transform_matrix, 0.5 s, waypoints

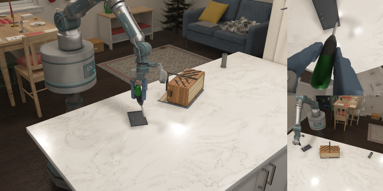R 639 -297 944, 8 -27 -96, 100 4 8, 36. Base. Camera 1124 -1556 1674, -31 83 -47, 94 35 -1
matrix: -0.014 0.996 0.084 0.639 0.962 0.036 -0.269 -0.297 -0.271 0.077 -0.959 0.944; gripper: 0.036
base: 0.000 0.000 0.000

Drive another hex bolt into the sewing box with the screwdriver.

matrix: -0.321 0.925 0.203 0.661 0.788 0.380 -0.484 -0.244 -0.525 0.005 -0.851 0.942; gripper: 0.000
